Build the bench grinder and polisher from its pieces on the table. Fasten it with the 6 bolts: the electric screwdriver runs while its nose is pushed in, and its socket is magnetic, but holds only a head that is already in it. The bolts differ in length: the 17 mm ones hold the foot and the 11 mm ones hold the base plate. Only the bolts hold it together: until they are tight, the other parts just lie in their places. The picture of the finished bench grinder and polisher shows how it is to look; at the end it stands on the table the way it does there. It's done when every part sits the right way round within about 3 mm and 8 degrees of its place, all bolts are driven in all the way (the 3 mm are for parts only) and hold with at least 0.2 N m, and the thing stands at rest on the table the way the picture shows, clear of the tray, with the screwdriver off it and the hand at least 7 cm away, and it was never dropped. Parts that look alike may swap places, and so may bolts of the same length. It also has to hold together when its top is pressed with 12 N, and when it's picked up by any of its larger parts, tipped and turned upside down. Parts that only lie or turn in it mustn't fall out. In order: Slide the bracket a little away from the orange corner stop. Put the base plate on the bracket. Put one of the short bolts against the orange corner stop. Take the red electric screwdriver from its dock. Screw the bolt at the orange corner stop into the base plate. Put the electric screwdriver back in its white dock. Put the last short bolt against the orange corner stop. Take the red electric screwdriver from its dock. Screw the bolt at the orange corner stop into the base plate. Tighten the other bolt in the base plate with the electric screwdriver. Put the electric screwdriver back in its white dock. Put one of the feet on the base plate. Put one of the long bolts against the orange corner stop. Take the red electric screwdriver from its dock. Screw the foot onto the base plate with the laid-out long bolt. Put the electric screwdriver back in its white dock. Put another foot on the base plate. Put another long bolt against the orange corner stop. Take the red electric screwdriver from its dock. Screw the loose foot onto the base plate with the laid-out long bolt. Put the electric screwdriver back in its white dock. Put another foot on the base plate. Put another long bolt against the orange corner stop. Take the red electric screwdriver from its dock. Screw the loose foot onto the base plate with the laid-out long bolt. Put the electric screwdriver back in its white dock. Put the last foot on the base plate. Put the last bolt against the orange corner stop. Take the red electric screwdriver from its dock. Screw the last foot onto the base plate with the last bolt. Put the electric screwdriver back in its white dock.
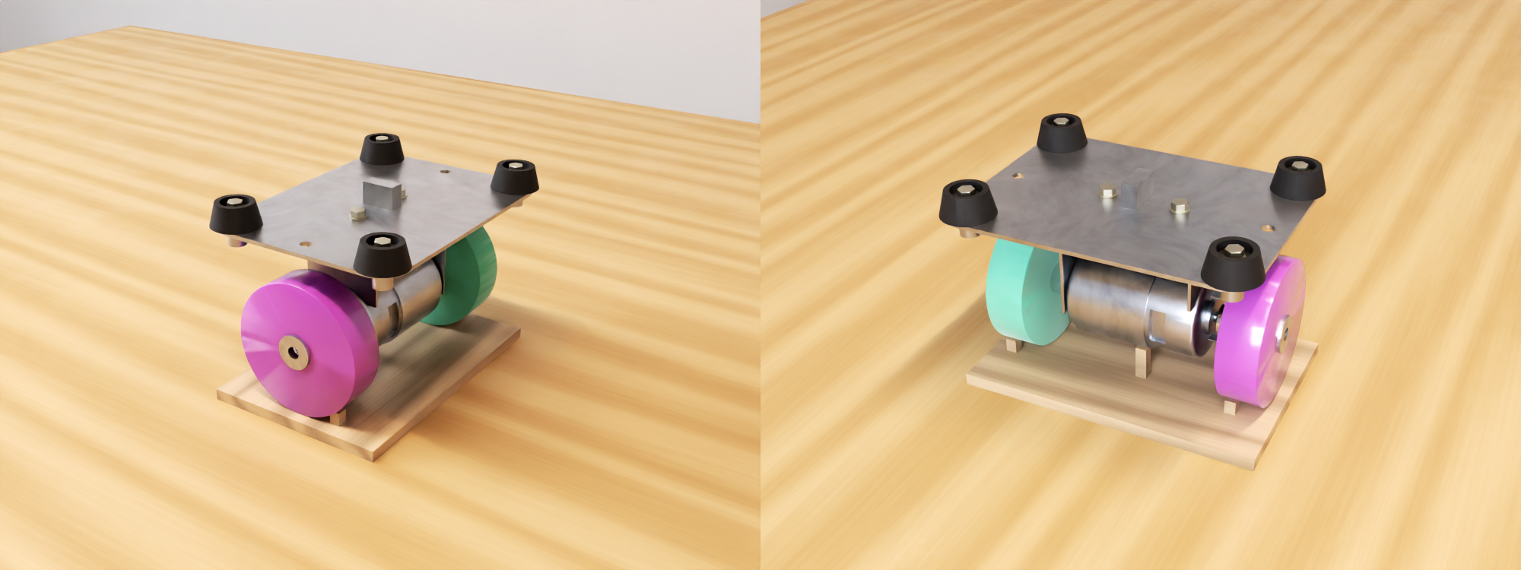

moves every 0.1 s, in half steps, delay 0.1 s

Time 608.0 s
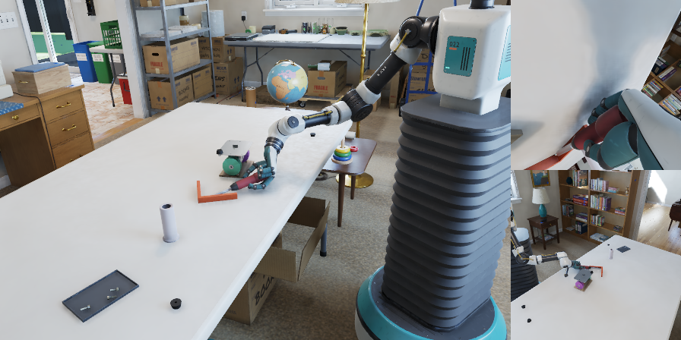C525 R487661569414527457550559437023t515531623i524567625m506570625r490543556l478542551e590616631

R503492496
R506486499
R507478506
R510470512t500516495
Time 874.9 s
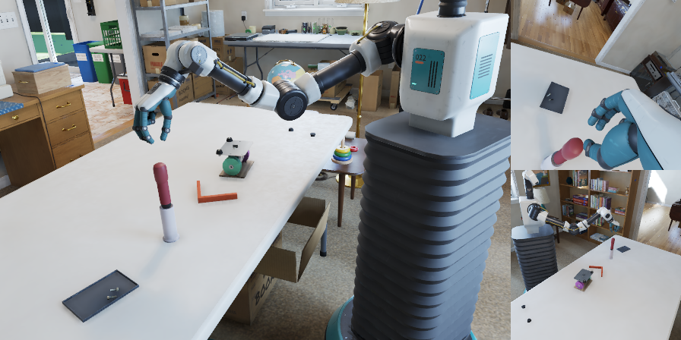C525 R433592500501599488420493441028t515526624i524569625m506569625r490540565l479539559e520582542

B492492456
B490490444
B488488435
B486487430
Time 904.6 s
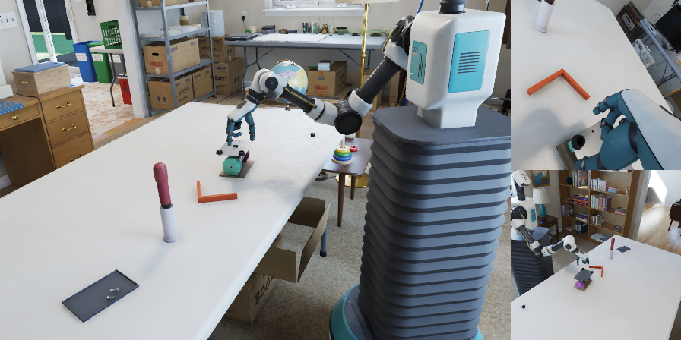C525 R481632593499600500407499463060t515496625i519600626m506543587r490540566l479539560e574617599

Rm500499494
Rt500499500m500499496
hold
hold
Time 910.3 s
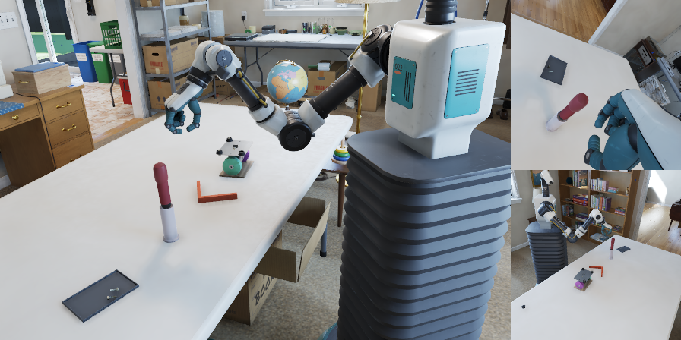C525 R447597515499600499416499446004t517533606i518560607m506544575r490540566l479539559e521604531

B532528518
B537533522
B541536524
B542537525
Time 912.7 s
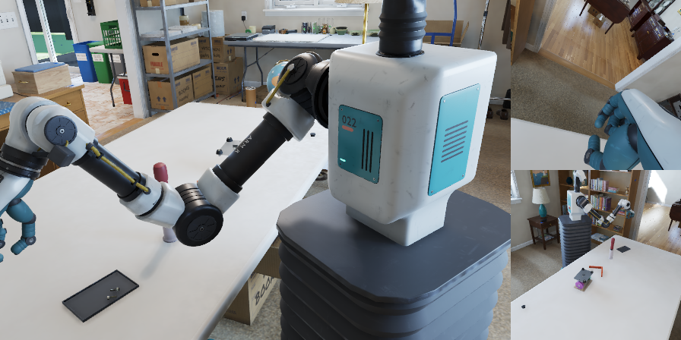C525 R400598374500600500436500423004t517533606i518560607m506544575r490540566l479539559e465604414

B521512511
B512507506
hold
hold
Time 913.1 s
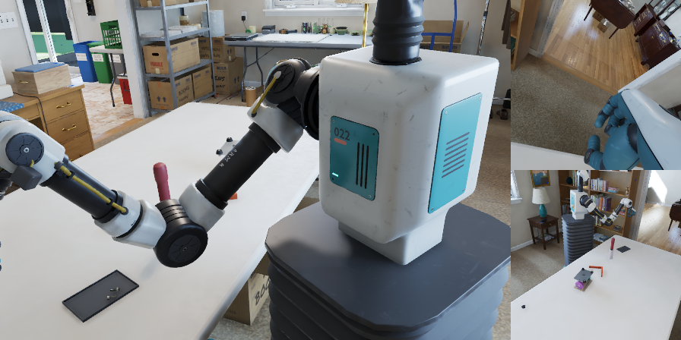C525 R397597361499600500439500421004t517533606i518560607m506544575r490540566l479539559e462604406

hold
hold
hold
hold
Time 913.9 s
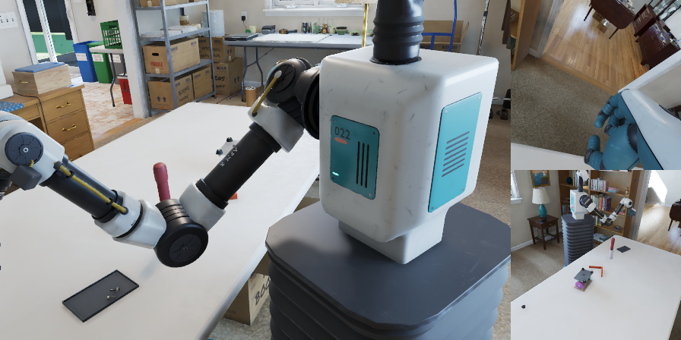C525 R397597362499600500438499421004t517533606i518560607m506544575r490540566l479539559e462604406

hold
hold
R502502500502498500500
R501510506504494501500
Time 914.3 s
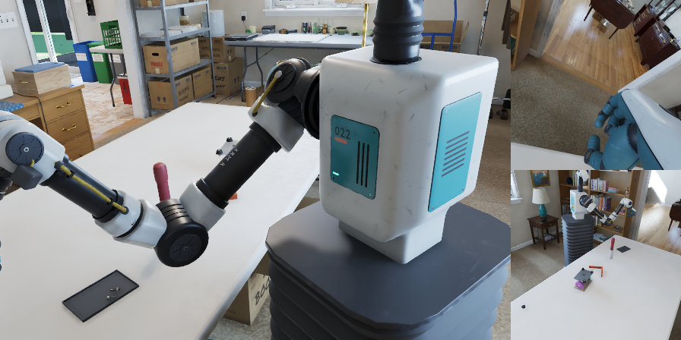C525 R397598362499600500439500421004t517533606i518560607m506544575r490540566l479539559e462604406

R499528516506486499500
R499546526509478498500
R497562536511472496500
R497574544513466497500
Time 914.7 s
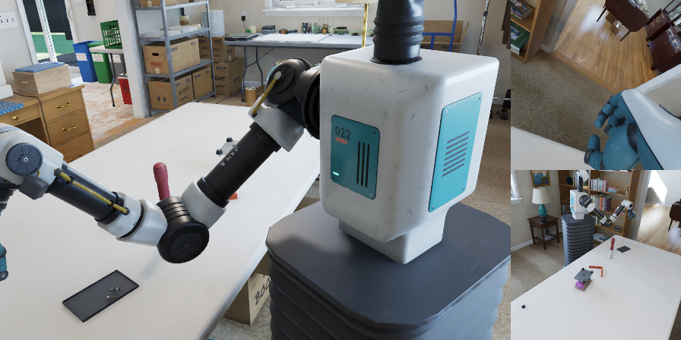C525 R396607368500600506451506413004t517533606i518560607m506544575r490540566l479539559e462606413

R499582553513462495500
R502584560511460494500
R505580564507462493500
R509578567506462493500
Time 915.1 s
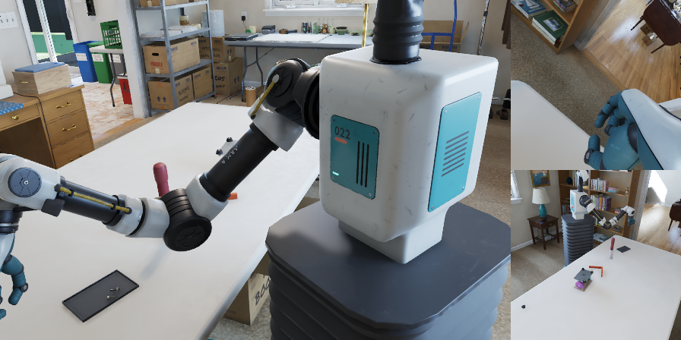C525 R396625380502599515478515404004t517533606i518560607m506544575r490540566l479539559e462609427

R512574570503464495500
R515570575501464494500
R517564579497464493500
R517562585495466493500
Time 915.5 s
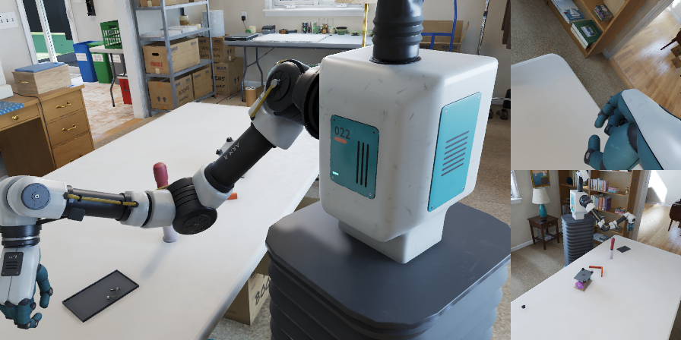C525 R399641396502599517505517402004t517533606i518560607m506544575r490540566l479539559e463609443

R517558587493468494500
R521554590491468494500
R522546592487470495500
R522540600484472497500
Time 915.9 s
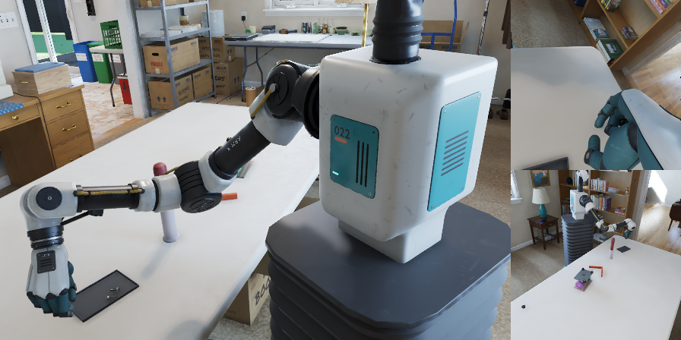C525 R402653415503599511529509405004t517533606i518560607m506544575r490540566l479539559e465605459

R520528594485476501500
R516518581485480501500
R514508564487484502500
R510502543491490502500
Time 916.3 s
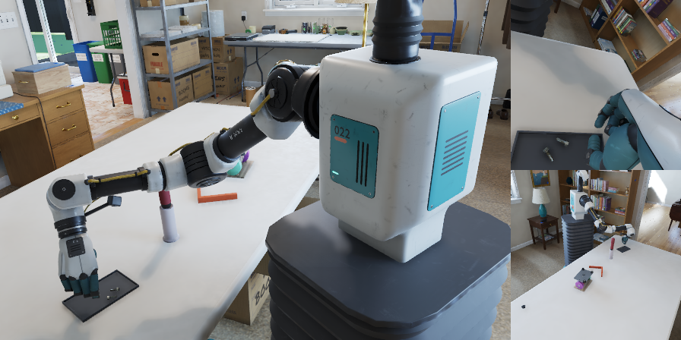C525 R405658432501600500543500410004t517533606i518560607m506544575r490540566l479539559e467598472

R507498526496494501500
hold
hold
hold
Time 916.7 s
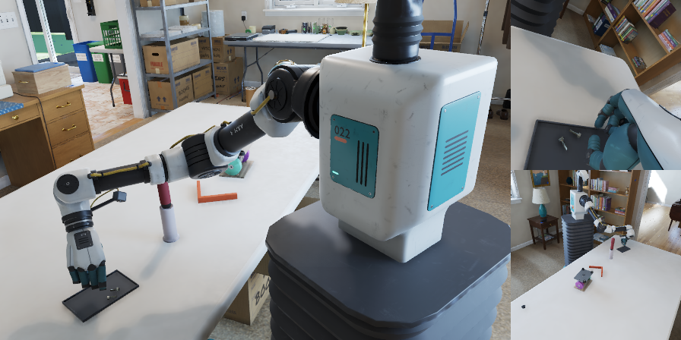C525 R406659435501600498545498411004t517533606i518560607m506544575r490540566l479539559e467596474

hold
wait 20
R504500501500504500500
R508508502500510500500
R512516502500518502500
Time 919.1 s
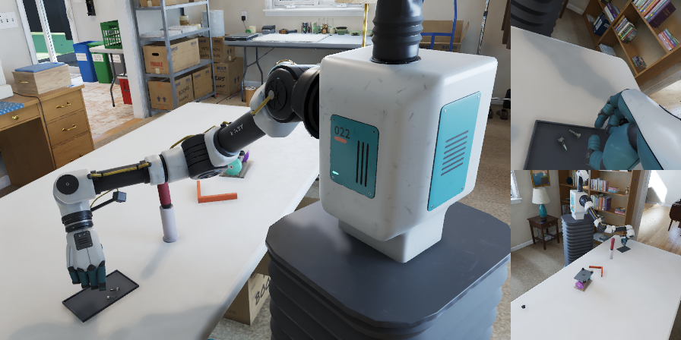C525 R406659436501600498544498410004t517533606i518560607m506544575r490540566l479539559e468596475

R516528503500526502500
R516532503500528500500
R514530503500524500500
R508522500500516500500
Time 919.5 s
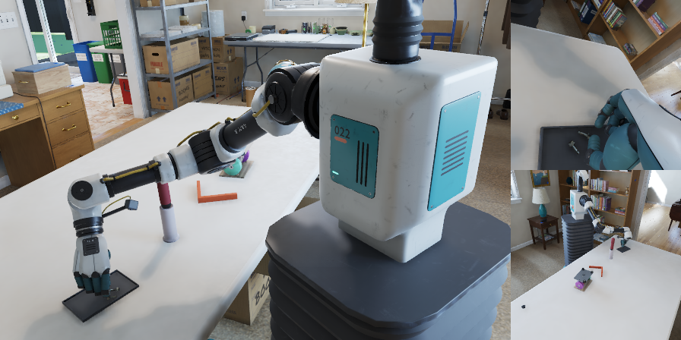C525 R409666436500600498527498404004t517533606i518560607m506544575r490540566l479539559e473595481

R506514499
R502506498
hold
hold
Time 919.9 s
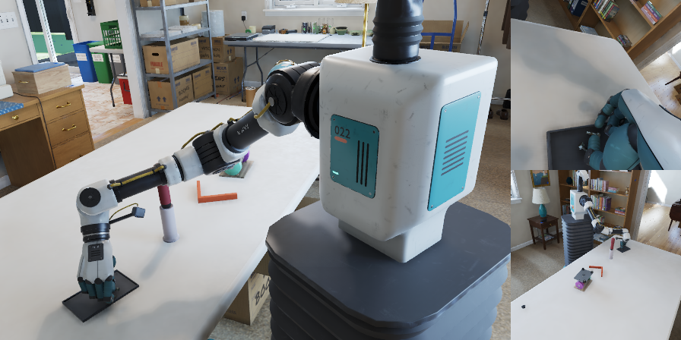C525 R409669436500600498522498403004t517533606i518560607m506544575r490540566l479539559e473596480

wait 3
R502498498
R502500498
R502502498
R502504500
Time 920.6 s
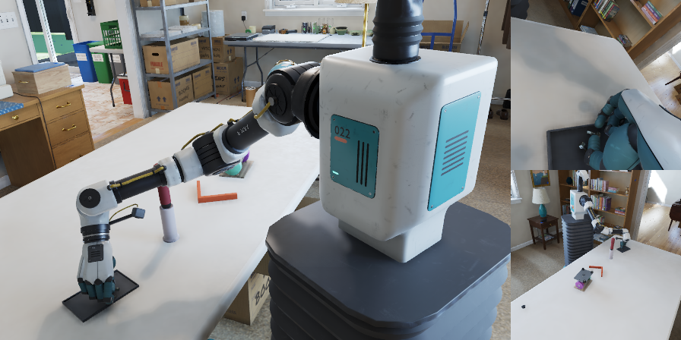C525 R409669436500600498522498403004t517533606i518560607m506544575r490540566l479539559e474597480

R502504500
R502504498
R502496498
hold
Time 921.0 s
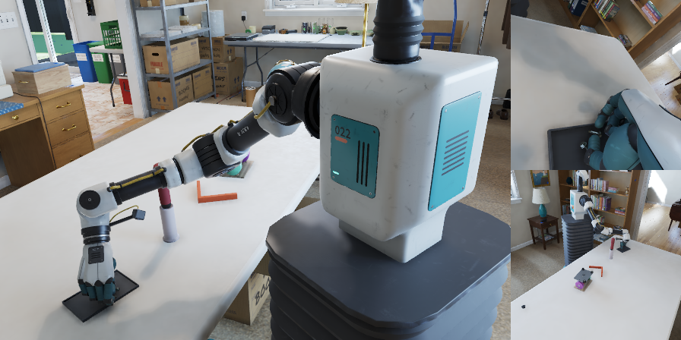C525 R409670436500600498522498403004t517533606i518560607m506544575r490540566l479539559e474597480

Ri499501501
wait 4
R502500500
R502504498
R502506498t500505500i500496501
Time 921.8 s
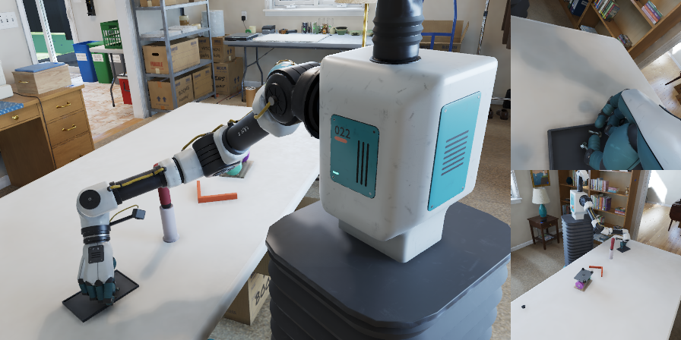C525 R409670437500600498522498403004t517533606i518561607m506544575r490540566l479539559e474597479

Ri500496501
hold
Ri500496501
Rt500501500
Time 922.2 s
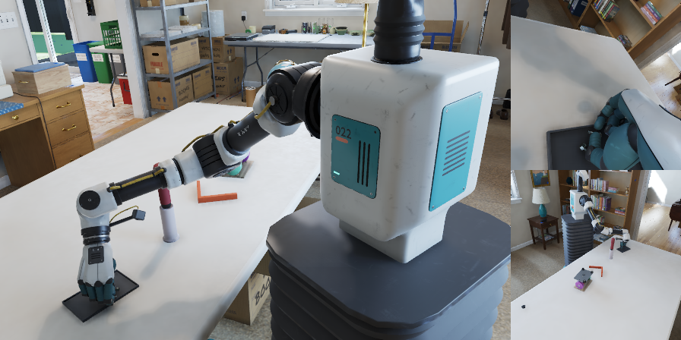C525 R409670436500600498523498403000t517538607i519557607m506544575r490540566l479539559e474598479

Rt500501500i500497502
Rt500503500i500497501
Rt500504500i500497501
Rt500501499i500500501
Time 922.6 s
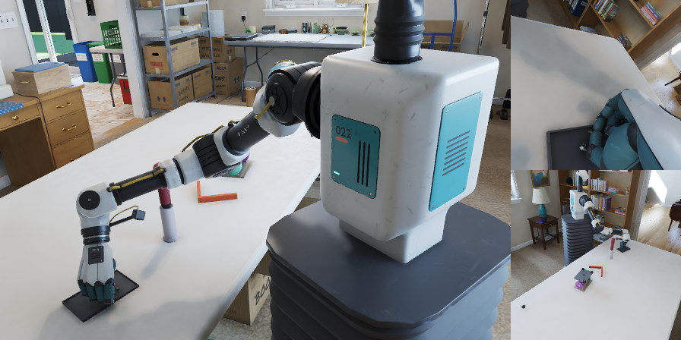C525 R409670436500600498523498403000t517539607i519554607m506544575r490540566l479539559e474598479

Rt500503497i500498500m500500498r500500498l500500499
Rt501503497m500500497r500500497l500500497
Rt501504497i501497499m500500497r500500497
Rt501505497i500498500m500500497r500500497l501500497
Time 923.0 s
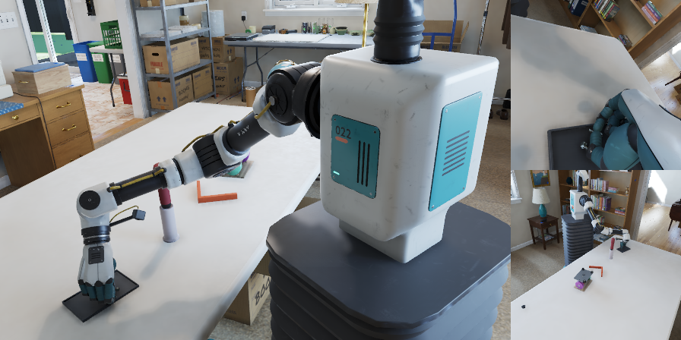C525 R409670436500600498522498403000t517540606i519552605m506544572r490540564l479539557e474598479

Rm500500497r500500497
Rm500500497r500500497l500501498
Rm500500497r500500497l500500498
R502500498m500500497l500500498
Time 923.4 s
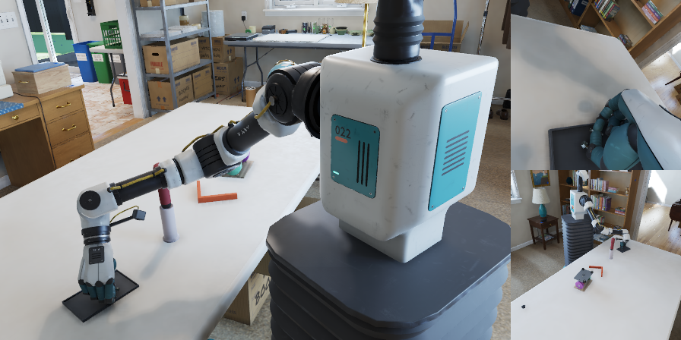C525 R409671437500600498523498403000t518540606i520552605m507544568r490540560l479540554e474598479

R502494498m500500497r500501497l500501498
R502488498m500500497
R502484498m500500497l500501499
R502482498m500501498r500501499l500501499
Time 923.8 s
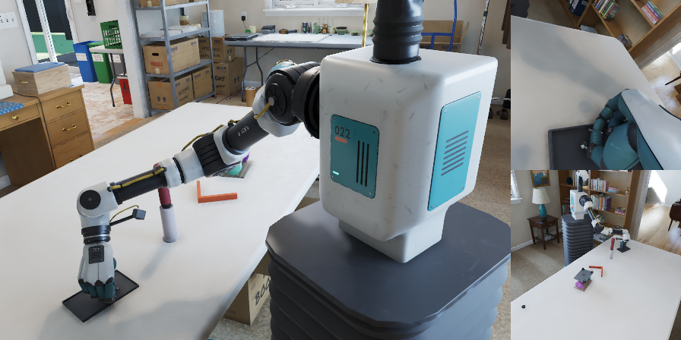C525 R409669436500600498522498403000t518541605i519552606m507544565r490541557l479540552e474596481

R500482500
R500482500r500501499l500501499
R502482498r499501499
R502484498r499501499
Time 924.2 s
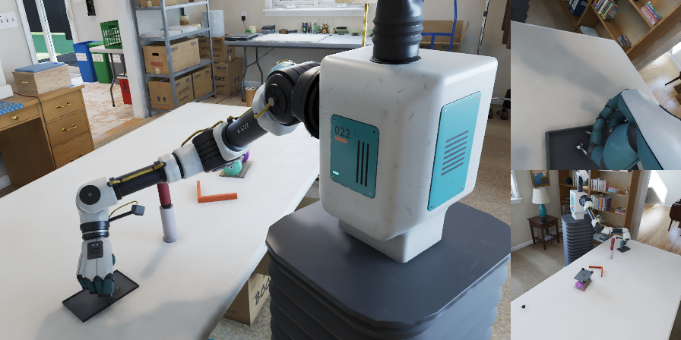C525 R409666437500600498522498403000t518541605i519552606m507545563r490542556l478542551e473594482

hold
R502494498r500501500
hold
hold
hold
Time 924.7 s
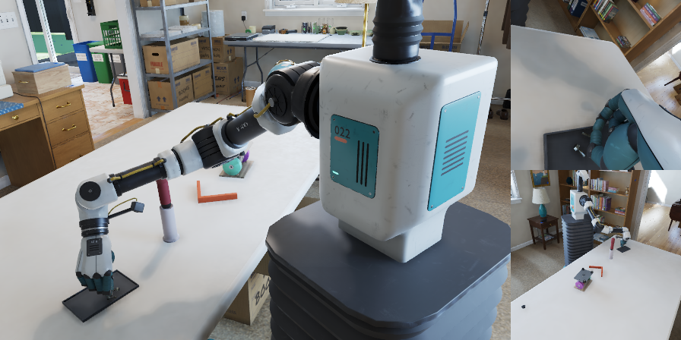C525 R409665436500600498522498403000t518541605i519552606m507545563r490543556l478542551e473593483

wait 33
R500490500
R498484498500502500500
R493476493500508498500t500501499i500501500m500500502r500499502l500499501
R486470487501516494500t500496500i499505501m500499507r500499504l501499503
R474464476500524490500t500493502i499508502m500499506r500497507l501498507
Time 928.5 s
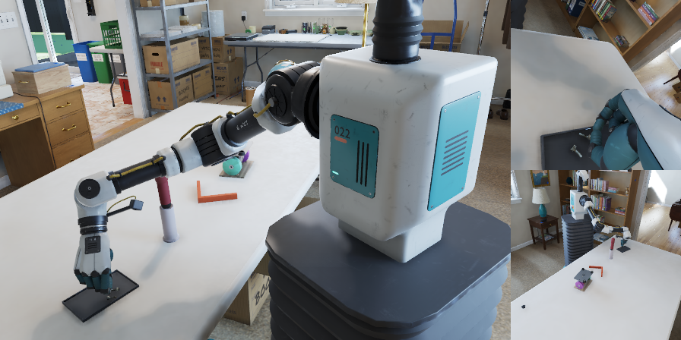C525 R408662436502600498519498402000t518540605i519553606m507545564r490542557l478541551e472591484

R464460466499532485500t500493501m499499508r500498507l500499505
R458460457498540481500r500499505
R453458448497546477500l500500502
R453458441495546474500r500500502
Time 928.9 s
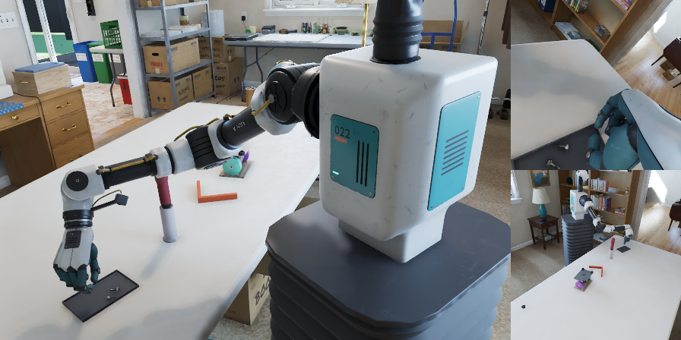C525 R401654428513599495493496400003t517533606i518560608m506543573r490540565l478540557e468595476

R453456441495544474500r500500501
R460458445495538476500l500500501
R469464453496530481500
R480472465497522487500l500499501
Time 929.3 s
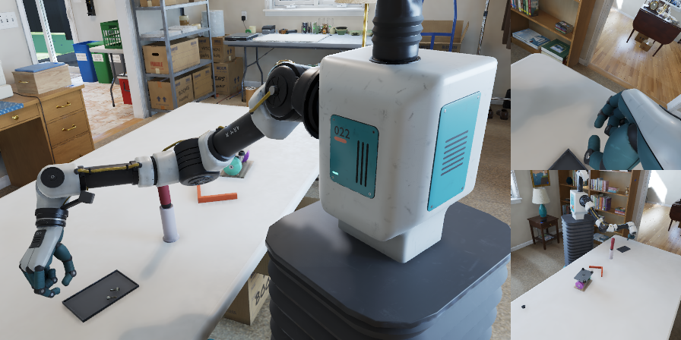C525 R392646416528595485463497407004t517533606i518560608m506543574r490540566l478540559e462597465

R488480477498514491500
R496488489499506496500
hold
hold
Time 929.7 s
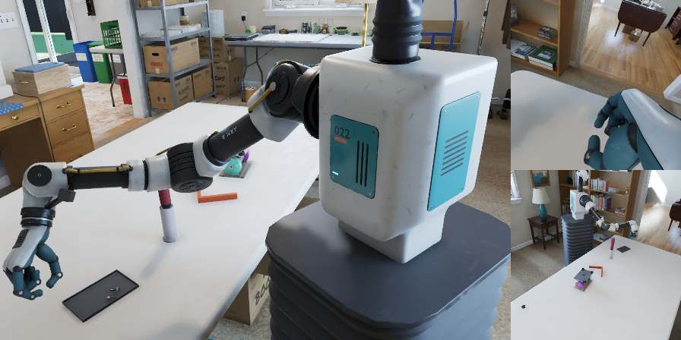C525 R389643412532593481455498411004t517533606i518560608m506543574r490540566l478539560e460598462

hold
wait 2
B497498500
B490494500
B481489499
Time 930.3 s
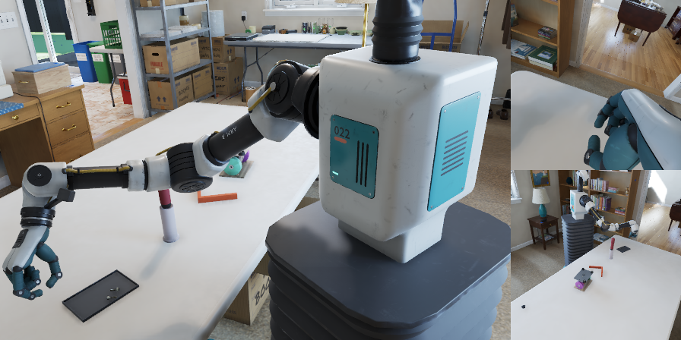C525 R389643412532593482455498411004t517533606i518560608m506543574r490540566l478539560e461598464

B473485499
B467482499
B462479499
B461478499
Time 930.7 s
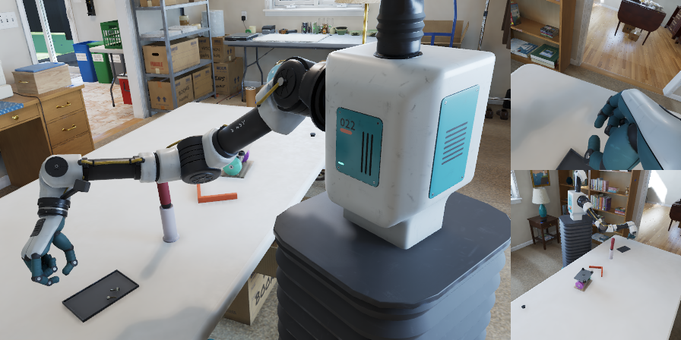C525 R395643427532593481455498411004t517533606i518560608m506543574r490540566l478539560e468597479

B463479499
B467481499
B472484499
B480488500
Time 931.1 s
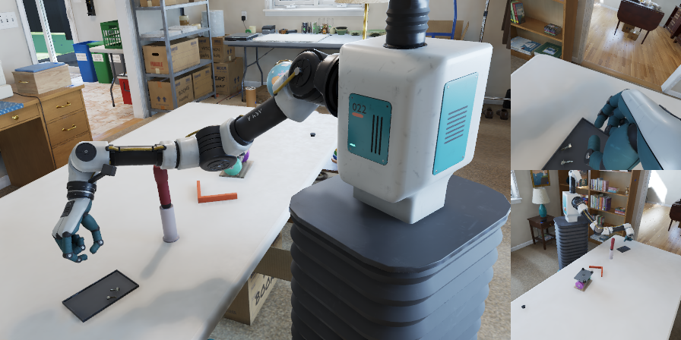C525 R402643443532593481454497411004t517533606i518560608m506543574r490540566l478539560e474598494

B489494500
R499498494
hold
hold
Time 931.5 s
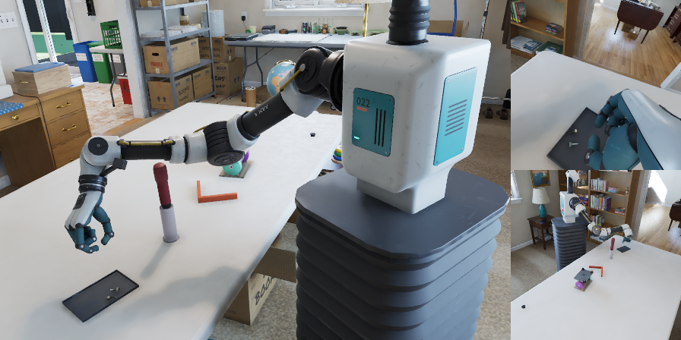C525 R405643448532593481454498411004t517533606i518560608m506543574r490540566l478539560e476598497

hold
hold
hold
hold
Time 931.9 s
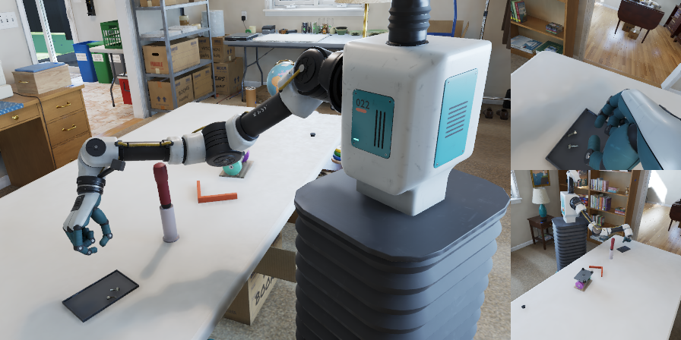C525 R404643447532593481455498411004t517533606i518560608m506543574r490540566l478539560e476598497

hold
hold
hold
hold
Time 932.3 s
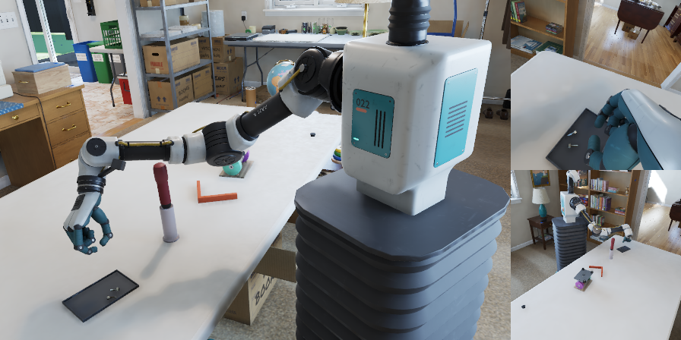C525 R404643447532593481454498411004t517533606i518560608m506543574r490540566l478539560e476598497

hold
R500504500
R498514498
R496530497
R495544497500502502500
